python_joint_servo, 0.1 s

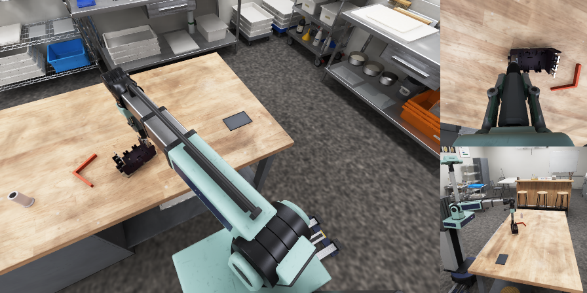R joints -17 94 106 107 0 -95 -4, 690 191 234, -1 -1 -100, -36 93 -1, 29. Torso joints 680. Base. Camera 20 138 899, 52 -25 -82, -44 -90 0
arm.servo_j([-0.296, 1.648, 0.106, 0.107, -0.008, -1.658, -0.077])
arm.gripper.move(0.029)
torso.move(0.680)
base.move(0.000, 0.000, 0.000)

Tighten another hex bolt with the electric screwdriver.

arm.servo_j([-0.288, 1.662, 0.109, 0.109, 0.005, -1.673, -0.084])
arm.gripper.move(0.000)
